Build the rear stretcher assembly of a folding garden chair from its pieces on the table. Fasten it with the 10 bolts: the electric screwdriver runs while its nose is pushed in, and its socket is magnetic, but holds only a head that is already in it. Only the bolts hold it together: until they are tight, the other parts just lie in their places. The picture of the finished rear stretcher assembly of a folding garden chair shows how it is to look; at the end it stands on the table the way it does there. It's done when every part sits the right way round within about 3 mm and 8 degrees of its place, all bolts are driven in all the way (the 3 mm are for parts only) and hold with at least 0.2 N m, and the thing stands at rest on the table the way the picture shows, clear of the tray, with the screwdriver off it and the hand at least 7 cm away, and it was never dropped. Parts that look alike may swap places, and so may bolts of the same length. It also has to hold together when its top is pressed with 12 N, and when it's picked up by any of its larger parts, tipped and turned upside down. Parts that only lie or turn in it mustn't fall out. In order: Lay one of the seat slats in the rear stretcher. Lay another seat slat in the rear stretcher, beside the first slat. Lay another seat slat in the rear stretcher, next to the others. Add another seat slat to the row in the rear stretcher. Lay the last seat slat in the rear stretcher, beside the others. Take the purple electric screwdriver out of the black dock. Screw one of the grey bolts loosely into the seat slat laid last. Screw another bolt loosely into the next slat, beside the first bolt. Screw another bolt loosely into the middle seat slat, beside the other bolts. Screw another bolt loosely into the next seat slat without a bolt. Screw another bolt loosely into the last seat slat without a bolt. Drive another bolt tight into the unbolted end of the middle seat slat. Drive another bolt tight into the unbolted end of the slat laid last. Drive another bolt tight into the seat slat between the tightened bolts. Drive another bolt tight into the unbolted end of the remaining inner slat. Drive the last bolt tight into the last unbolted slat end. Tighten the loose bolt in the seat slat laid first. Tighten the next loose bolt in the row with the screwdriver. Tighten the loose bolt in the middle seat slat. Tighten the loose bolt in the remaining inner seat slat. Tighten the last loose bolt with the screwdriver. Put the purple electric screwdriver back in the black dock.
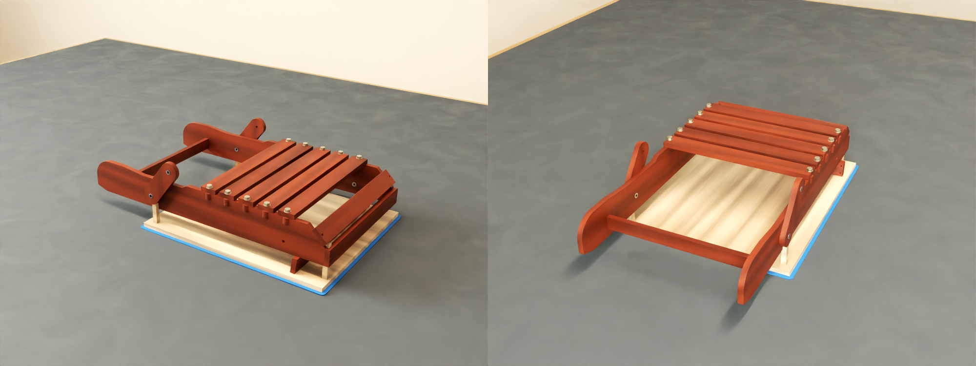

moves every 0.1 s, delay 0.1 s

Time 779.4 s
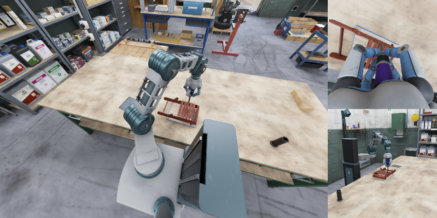C553 R551651393502600502577500436020t500480655i520500655m500519655r481500654e499562346 E425554

Ri462490471m501471481r535489475
Ri462490471m501471481r535489475
R500504499i462490471m501471481r535489475
Ri462490471m501471481r535489475
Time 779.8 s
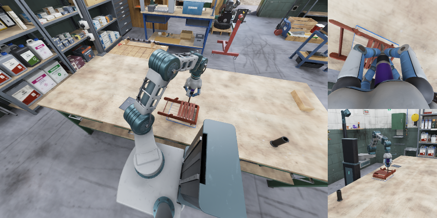C553 R551651393502600502577500436020t500480655i520500655m500519655r481500654e499562346 E425554

Ri462490471m501471481r535489475
Ri462490471m501471481r535489475
Ri462490471m501471481r535489475
R500504500i462490471m501471481r535489475
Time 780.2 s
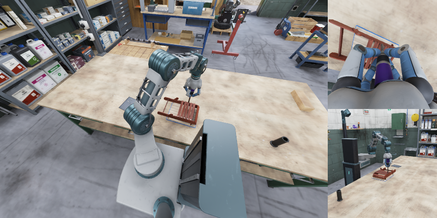C553 R551652393502600502577500436020t500480655i520500655m500519655r481500654e499562346 E425554

Ri462490471m501471481r535489475
R500504499i462490471m501471481r535489475
Ri462490471m501471481r535489475
Ri462490471m501471481r535489475
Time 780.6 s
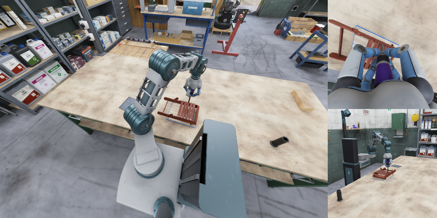C553 R551652393502600502577500436020t500480655i520500655m500519655r481500654e499562346 E425554

Ri462490471m501471481r535489475
Ri462490471m501471481r535489475
Ri462490471m501471481r535489475
Ri462490471m501471481r535489475
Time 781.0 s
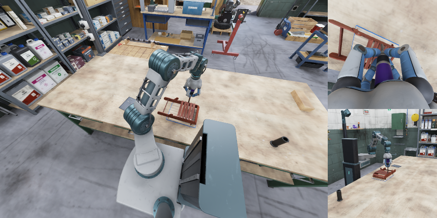C553 R551652393502600502577500436020t500480655i520500655m500519655r481500654e499562346 E425554

Ri462490471m501471481r535489475
Ri462490471m501471481r535489475
Ri462490471m501471481r535489475
Ri462490471m501471481r535489475
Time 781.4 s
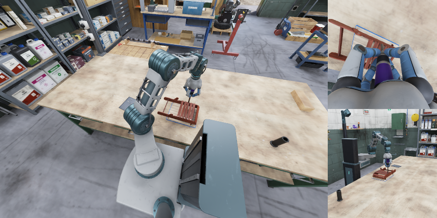C553 R551652393502600502577500436020t500480655i520500655m500519655r481500654e499562346 E425554

Ri462490471m501471481r535489475
Ri462490471m501471481r535489475
Ri462490471m501471481r535489475
Ri462490471m501471481r535489475
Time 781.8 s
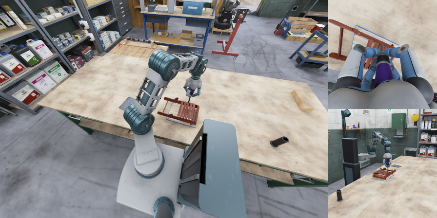C553 R551652393502600502577500436020t500480655i520500655m500519655r481500654e499562346 E425554

Ri462490471m501471481r535489475
Ri462490471m501471481r535489475
Ri462490471m501471481r535489475
Ri462490471m501471481r535489475
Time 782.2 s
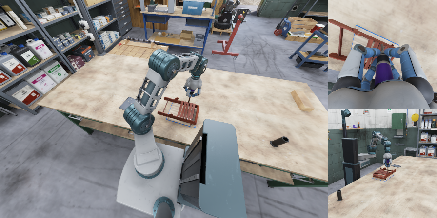C553 R551652393502600502577500436020t500480655i520500655m500519655r481500654e499562346 E425554

Ri462490471m501471481r535489475
Ri462490471m501471481r535489475
Ri462490471m501471481r535489475
Ri462490471m501471481r535489475
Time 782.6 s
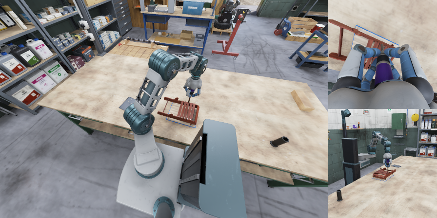C553 R551652393502600502577500436020t500480655i520500655m500519655r481500654e499562346 E425554

Ri462490471m501471481r535489475
Ri462490471m501471481r535489475
Ri462490471m501471481r535489475
Ri462490471m501471481r535489475
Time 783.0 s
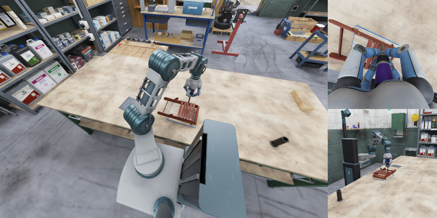C553 R551652393502600502577500436020t500480655i520500655m500519655r481500654e499562346 E425554

Ri462490471m501471481r535489475
Ri462490471m501471481r535489475
Ri462490471m501471481r535489475
Ri462490471m501471481r535489475
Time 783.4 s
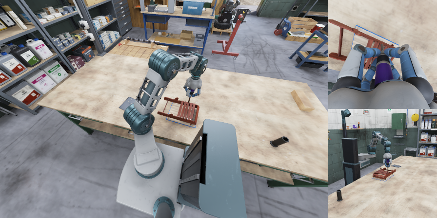C553 R551652393502600502577500436020t500480655i520500655m500519655r481500654e499562346 E425554

Ri462490471m501471481r535489475
Ri462490471m501471481r535489475
Ri462490471m501471481r535489475
Ri462490471m501471481r535489475
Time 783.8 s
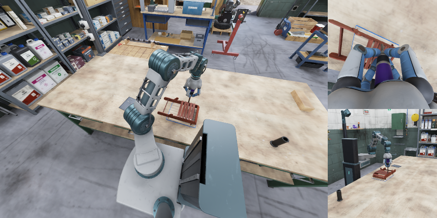C553 R551652393502600502577500436020t500480655i520500655m500519655r481500654e499562346 E425554

Ri462490471m501471481r535489475
Ri462490471m501471481r535489475
Ri462490471m501471481r535489475
Ri462490471m501471481r535489475
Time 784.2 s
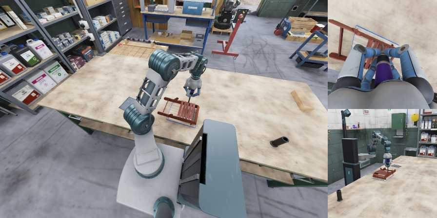C553 R551652393502600502577500436020t500480655i520500655m500519655r481500654e499562346 E425554

Ri462490471m501471481r535489475
Ri462490471m501471481r535489475
Ri462490471m501471481r535489475
Ri462490471m501471481r535489475
